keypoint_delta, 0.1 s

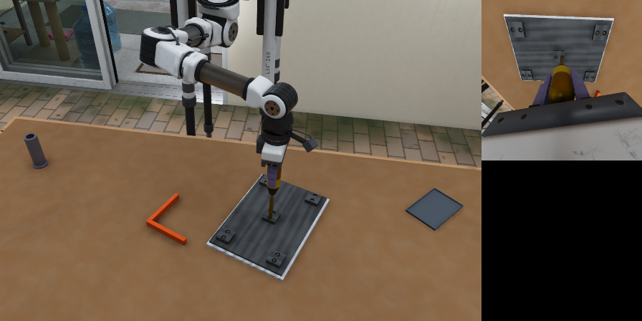R 90 730 808, 0 100 0, -26 0 -97, 35. Base. Camera 1671, 1 64 77, 100 -1 0

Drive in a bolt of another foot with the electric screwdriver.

R500493499491500467509500533 B500500500
